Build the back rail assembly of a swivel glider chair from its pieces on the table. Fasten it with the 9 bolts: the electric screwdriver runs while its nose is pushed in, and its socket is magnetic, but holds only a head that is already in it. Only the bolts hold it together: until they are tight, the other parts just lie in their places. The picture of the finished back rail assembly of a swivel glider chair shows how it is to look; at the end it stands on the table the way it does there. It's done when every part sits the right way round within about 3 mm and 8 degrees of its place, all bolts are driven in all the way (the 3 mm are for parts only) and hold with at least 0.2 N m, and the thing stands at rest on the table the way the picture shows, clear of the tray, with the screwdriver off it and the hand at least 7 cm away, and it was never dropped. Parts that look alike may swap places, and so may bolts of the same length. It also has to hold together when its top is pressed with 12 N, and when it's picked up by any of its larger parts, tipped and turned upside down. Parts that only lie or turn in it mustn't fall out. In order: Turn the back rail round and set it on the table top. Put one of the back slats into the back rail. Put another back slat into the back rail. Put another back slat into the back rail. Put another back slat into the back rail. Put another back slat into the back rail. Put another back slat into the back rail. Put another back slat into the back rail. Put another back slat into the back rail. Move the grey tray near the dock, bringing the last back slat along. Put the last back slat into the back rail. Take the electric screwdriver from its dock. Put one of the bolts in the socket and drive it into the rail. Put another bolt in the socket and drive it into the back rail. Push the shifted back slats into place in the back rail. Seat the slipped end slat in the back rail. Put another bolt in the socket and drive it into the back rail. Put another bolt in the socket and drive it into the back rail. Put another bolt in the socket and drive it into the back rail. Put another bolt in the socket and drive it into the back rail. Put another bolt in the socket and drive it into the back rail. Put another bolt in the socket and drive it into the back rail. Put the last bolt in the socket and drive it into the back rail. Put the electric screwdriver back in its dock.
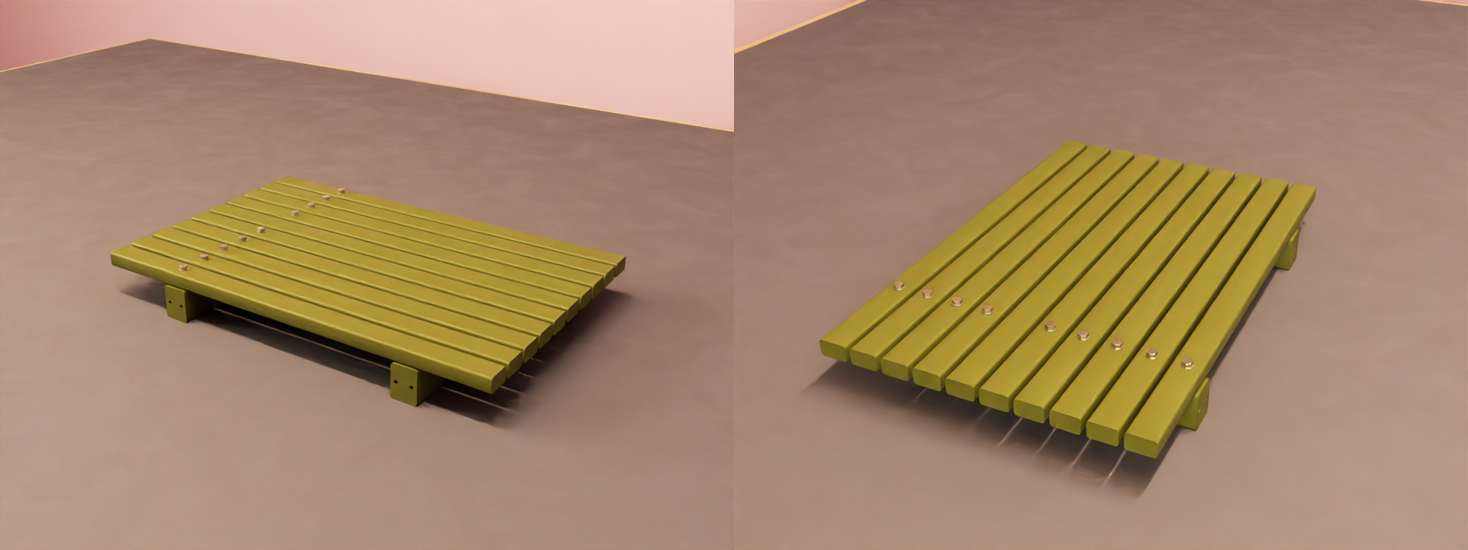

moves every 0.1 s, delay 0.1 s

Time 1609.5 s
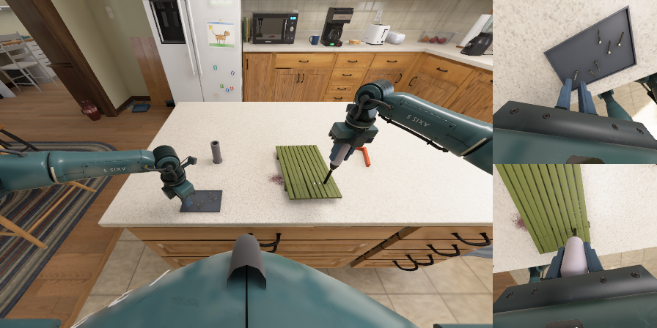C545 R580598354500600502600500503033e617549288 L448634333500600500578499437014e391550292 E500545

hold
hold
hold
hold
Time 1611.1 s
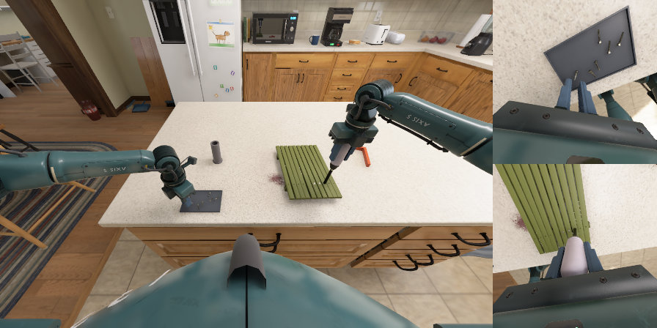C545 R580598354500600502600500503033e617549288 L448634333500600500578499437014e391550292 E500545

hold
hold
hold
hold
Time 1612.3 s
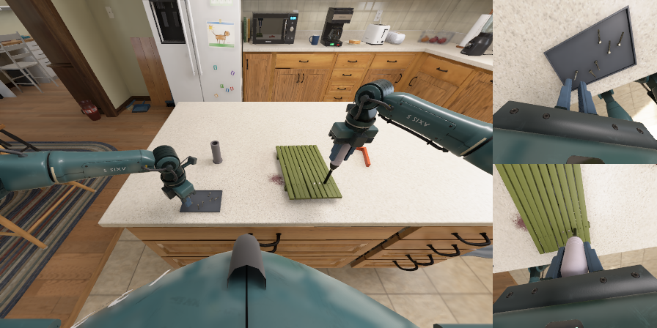C545 R580598354500600502600500503033e617549288 L448634333500600500578499437014e391550292 E500545

hold
hold
hold
hold
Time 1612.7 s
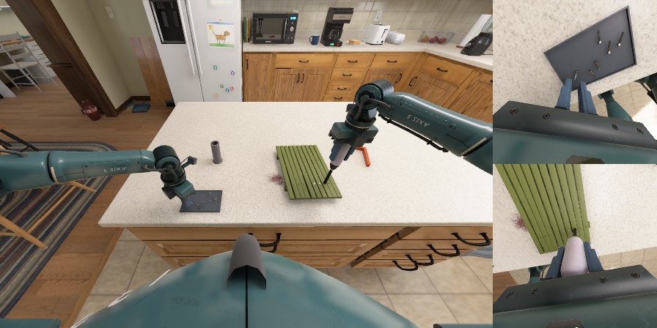C545 R580598354500600502600500503033e617549288 L448634333500600500578499437014e391550292 E500545

hold
hold
hold
hold
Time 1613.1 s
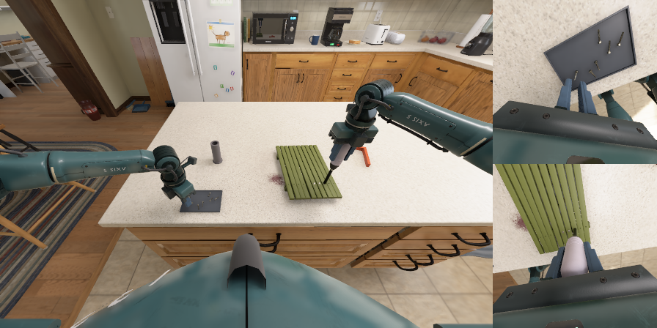C545 R580598354500600502600500503033e617549288 L448634333500600500578499437014e391550292 E500545

hold
L500501500500500500496
L500506501
L501512502
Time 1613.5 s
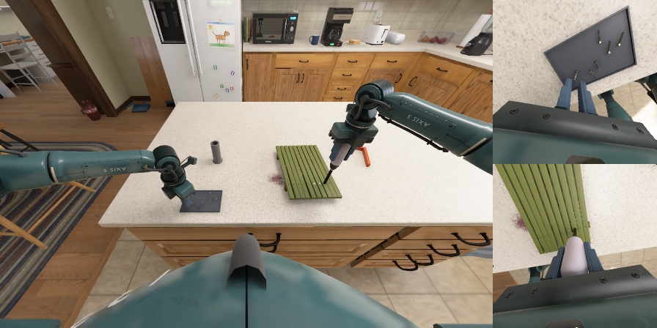C545 R580598354500600502600500503033e617549288 L448634333501600500578499437010e391550292 E500545

L501513502
L501511501
L500509500
L500507500
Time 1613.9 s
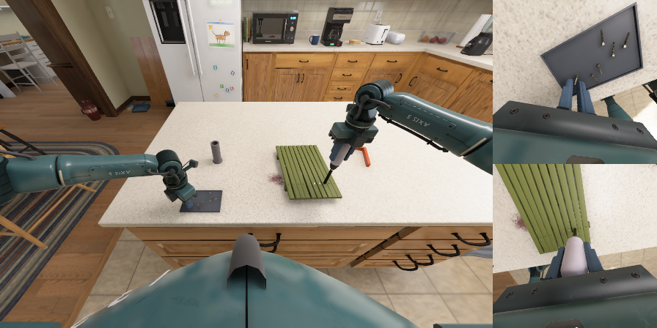C545 R580598354500600502600500503033e617549288 L448639333500600500578499437010e392553293 E500545

hold
L500503501500500501490
hold
L500503500500500500500
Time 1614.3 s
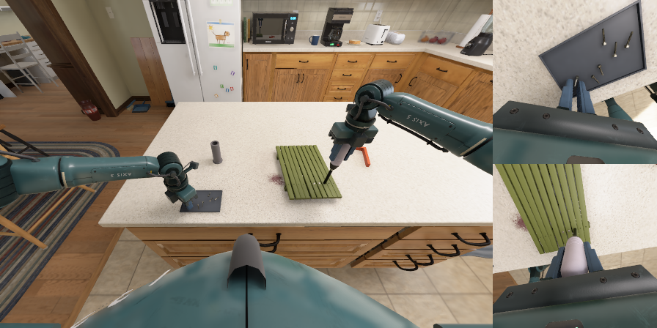C545 R580598354500600502600500503033e617549288 L448640333500600500578500437003e393553293 E500545

hold
hold
hold
hold
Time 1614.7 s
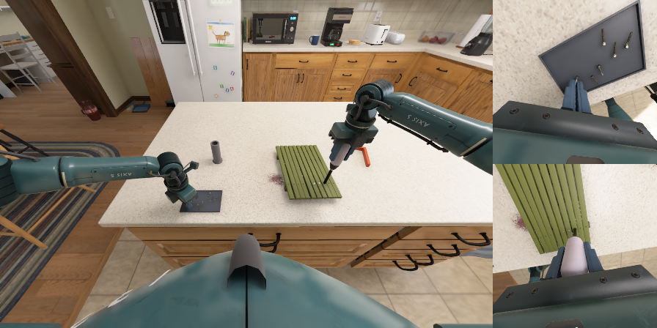C545 R580598354500600502600500503033e617549288 L448640333500600500578500437002e392553293 E500545

hold
hold
hold
hold
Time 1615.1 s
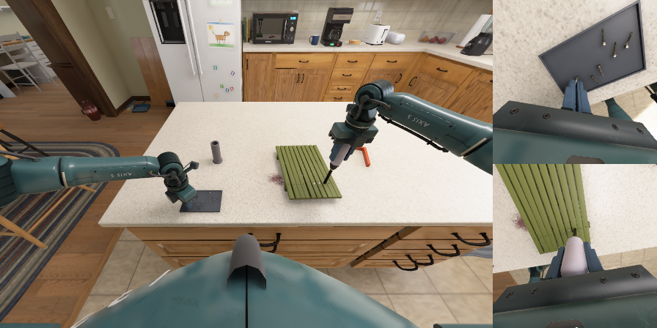C545 R580598354500600502600500503033e617549288 L448640333500600500578500437002e392553293 E500545

hold
hold
R500500500 L500498501500501500500
R500487501 L501489501500501499500
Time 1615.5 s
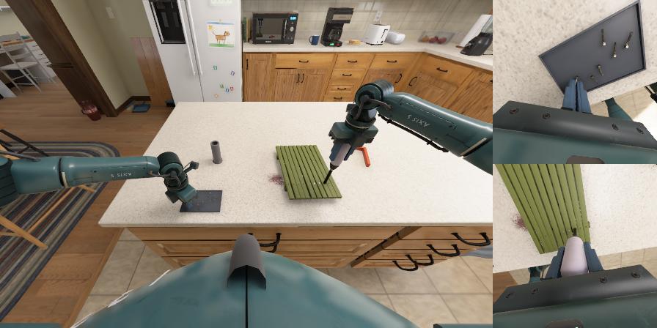C545 R580598354500600502600500503033e617549288 L448640333500600500578500437002e392553293 E500545

R497477499500501500500 L509481501497505495500
R489470497500504500500 L523481501492514487500
R479473494500508500500 L536486501488521480500
R470482493500513500500 L542490501487523475500
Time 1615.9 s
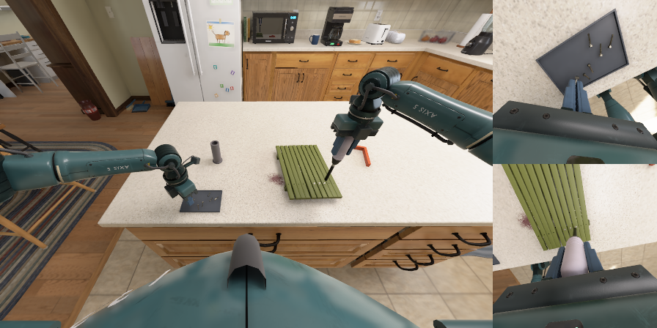C545 R576588353500600502600500499033e615546290 L454633334512599491567485427002e394553294 E500545

R464489492500516500500 L545492501490523472500
R462490491500517501500 L547493501493521469500
R461489491500516501500 L548493502497519467500
R462489491500516500500 L549492503501516466500
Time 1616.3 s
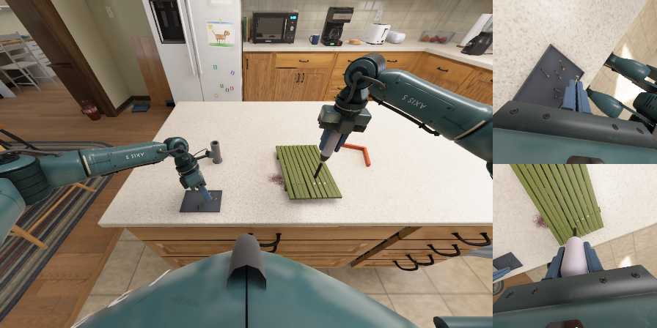C545 R561583350500600502597501476033e610545295 L474629334545584469528454416002e402563298 E500545

R462490491500517500500e483491514 L550491504505512465500
R462491491500517500500e483485513 L550490505508507464500
R462491492500517501500 L551490506511502464500
R461491492499516501500e478490514 L552490507515498466500e519534490
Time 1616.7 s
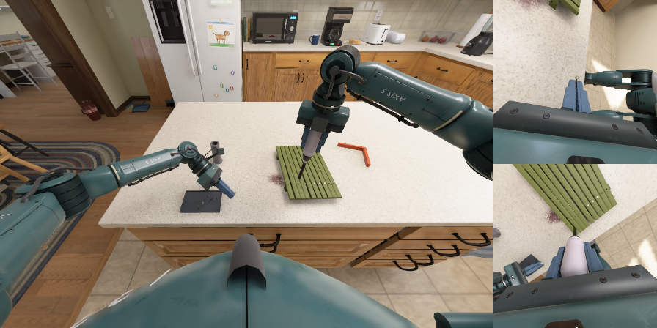C545 R545579346500600502588501453033e602540301 L495625336577554465490457410002e411577296 E500545

R462490492499516500500e478484513 L553490508518493469500
R466491492500515500500 L551490509519488473500
R470493493500513500500 L544491509518487479500
R477495495500510500500 L534493508515488485500
